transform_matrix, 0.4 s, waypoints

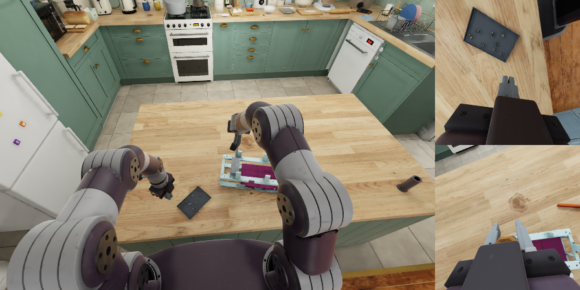R 638 -162 268, 62 -15 -77, -21 -98 2, 35. L 397 178 126, -4 -6 -100, -87 49 0, 2. Base. Camera 21 -7 899, 64 -6 -76, -9 -100 0
right matrix: 0.754 -0.214 0.621 0.638 -0.154 -0.977 -0.149 -0.162 0.638 0.016 -0.770 0.268; gripper: 0.035
left matrix: -0.489 -0.871 -0.040 0.397 -0.869 0.491 -0.062 0.178 0.074 0.005 -0.997 0.126; gripper: 0.002
base: 0.000 0.000 0.000

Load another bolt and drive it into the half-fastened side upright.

right matrix: 0.755 -0.211 0.621 0.637 -0.152 -0.977 -0.147 -0.161 0.638 0.017 -0.770 0.267; gripper: 0.026
left matrix: -0.482 -0.875 -0.044 0.397 -0.874 0.484 -0.056 0.177 0.070 0.012 -0.997 0.126; gripper: 0.000
